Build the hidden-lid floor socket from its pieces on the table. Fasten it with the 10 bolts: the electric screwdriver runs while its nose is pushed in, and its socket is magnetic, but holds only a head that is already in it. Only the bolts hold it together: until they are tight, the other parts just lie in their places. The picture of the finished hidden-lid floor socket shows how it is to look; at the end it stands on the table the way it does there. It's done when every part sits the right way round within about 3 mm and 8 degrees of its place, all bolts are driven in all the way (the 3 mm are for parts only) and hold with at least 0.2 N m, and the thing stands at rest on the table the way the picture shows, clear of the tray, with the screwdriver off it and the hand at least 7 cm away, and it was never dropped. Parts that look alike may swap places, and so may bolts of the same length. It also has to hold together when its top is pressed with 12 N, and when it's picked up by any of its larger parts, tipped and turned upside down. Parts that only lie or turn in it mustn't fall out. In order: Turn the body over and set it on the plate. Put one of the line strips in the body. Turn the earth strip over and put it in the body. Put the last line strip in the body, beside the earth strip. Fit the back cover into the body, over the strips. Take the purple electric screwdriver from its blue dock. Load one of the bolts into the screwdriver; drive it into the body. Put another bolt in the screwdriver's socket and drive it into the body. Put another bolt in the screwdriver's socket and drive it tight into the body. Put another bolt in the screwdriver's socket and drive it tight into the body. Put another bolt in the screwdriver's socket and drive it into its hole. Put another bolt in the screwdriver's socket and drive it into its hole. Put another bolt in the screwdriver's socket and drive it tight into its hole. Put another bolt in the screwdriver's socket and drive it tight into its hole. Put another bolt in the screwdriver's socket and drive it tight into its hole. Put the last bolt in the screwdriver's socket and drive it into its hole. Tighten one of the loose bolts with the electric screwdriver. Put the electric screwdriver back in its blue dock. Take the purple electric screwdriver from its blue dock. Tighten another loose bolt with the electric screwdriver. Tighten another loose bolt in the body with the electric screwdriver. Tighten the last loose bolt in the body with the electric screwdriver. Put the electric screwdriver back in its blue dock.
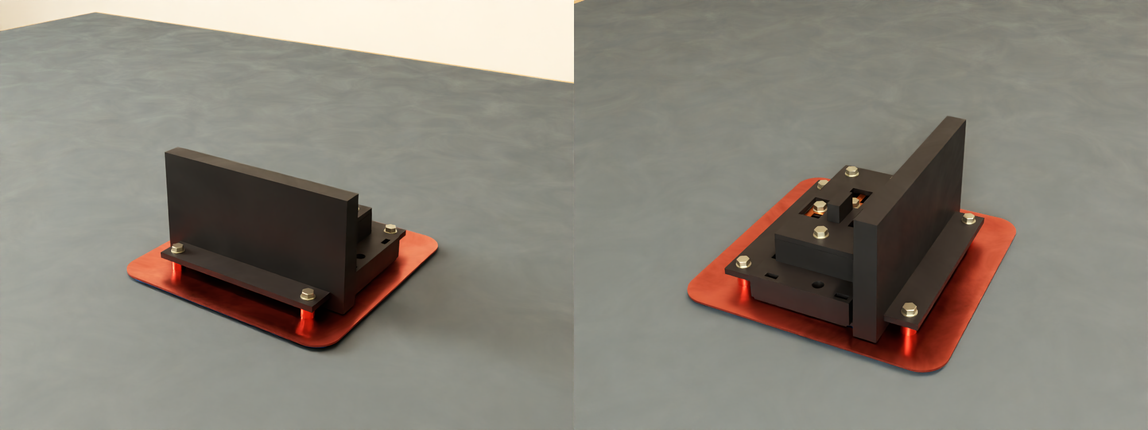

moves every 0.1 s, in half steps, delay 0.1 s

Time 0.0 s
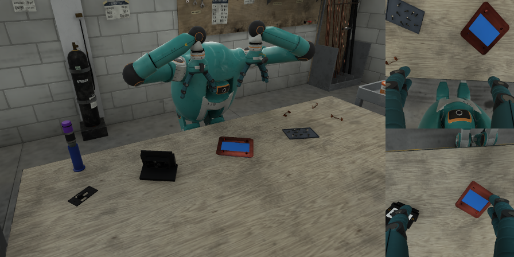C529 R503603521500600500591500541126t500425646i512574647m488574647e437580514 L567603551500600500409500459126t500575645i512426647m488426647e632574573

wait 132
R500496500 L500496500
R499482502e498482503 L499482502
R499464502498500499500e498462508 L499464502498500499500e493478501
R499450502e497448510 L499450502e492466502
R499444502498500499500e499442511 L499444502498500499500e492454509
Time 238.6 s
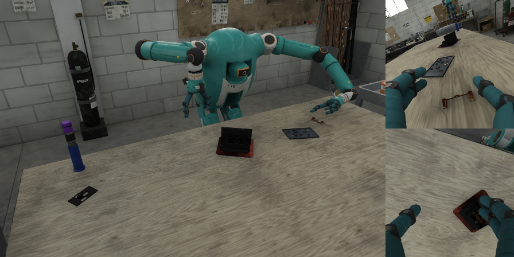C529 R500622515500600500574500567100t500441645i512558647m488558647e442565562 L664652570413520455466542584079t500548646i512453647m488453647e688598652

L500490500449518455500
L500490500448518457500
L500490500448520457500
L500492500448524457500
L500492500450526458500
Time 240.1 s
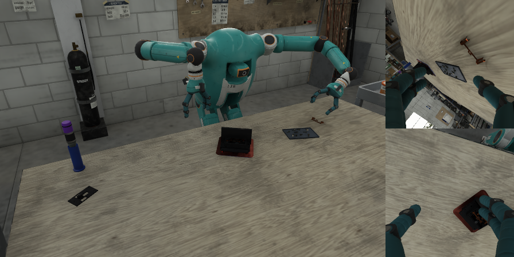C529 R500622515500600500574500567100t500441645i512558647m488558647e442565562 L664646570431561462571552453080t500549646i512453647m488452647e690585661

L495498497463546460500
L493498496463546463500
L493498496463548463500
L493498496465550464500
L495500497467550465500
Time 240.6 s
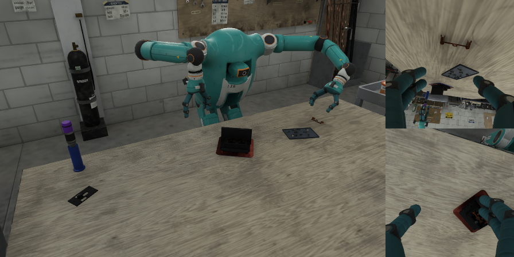C529 R500622515500600500574500567100t500441645i512558647m488558647e442565562 L663646569440573467547499412080t500549646i512453647m488452647e690584661

L495502497469552466500
L495504497470554467500
L498506496472556468500
L497506498475556467500e499496486
L496506500475556467500
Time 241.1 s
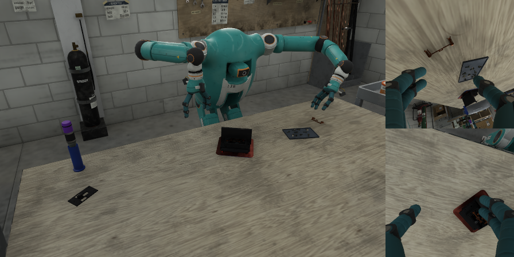C529 R500622515500600500574500567100t500441645i512558647m488558647e442565562 L662647569450582473492465407080t500549646i512453647m488452647e690584658

L497506501476558470500
L498506499477560471500
L499504497477560471500
L497506498481560473500
L497506498484562475500
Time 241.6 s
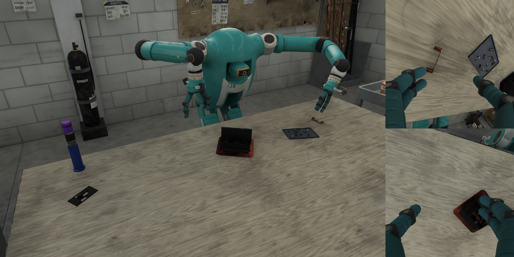C529 R500622515500600500574500567100t500441645i512558647m488558647e442565562 L661648569460589478440457433080t500549646i512453647m488452647e690585655

L497506498484564475500
L498506499486564476500
L497506501486564476500
L498506499486564476500e497496485
L498506499488564477500
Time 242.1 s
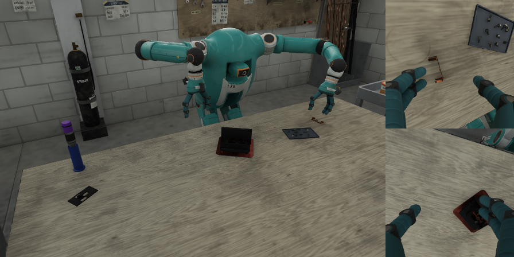C529 R500622515500600500574500567100t500441645i512558647m488558647e442565562 L661650569471595486405470488080t500549646i512453647m488452647e689586650

L498506499491566479500
L498506499495566481500
L499504497497568480500
L498506499499568481500
L499504497501568482500
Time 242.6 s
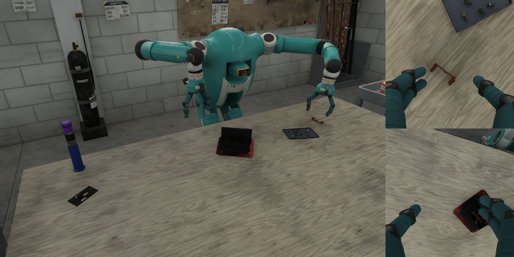C529 R500622515500600500574500567100t500441645i512558647m488558647e442565562 L661652568484598492414490550080t500549646i512453647m488452647e688587645

L498502496500568484500
L497504498500562484500
L496506500501556487500
L497506501501542489500
L498506499499526493500
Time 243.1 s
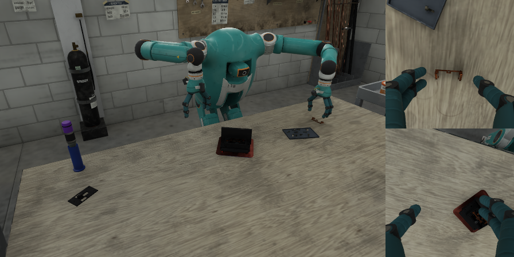C529 R500622515500600500574500567100t500441645i512558647m488558647e442565562 L660653568497600498457500590080t500549646i512453647m488452647e687588639

L498504499499514497500
L500502500
L502502501
hold
hold
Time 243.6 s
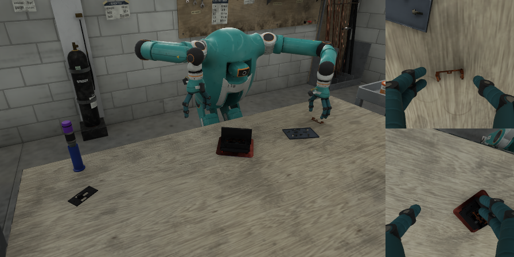C529 R500622515500600500574500567100t500441645i512558647m488558647e442565562 L660654568500600498469501595080t500549646i512453647m488452647e686588639

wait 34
L500502500t500499500
L502508501t500496500i500503500m500502500
L504516500t500492500i500506500m500505500
L506528501t500491500i500507500m500507500
L506536501t500501500i500499500m500500499
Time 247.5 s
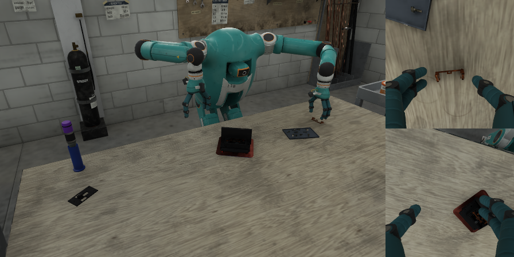C529 R500622515500600500574500567100t500441645i512558647m488558647e442565562 L661656568500600498469501595075t500546646i512455647m488453647e686589639

L503534502
L502524501
L502518501m500499500
L500514500
L498508499
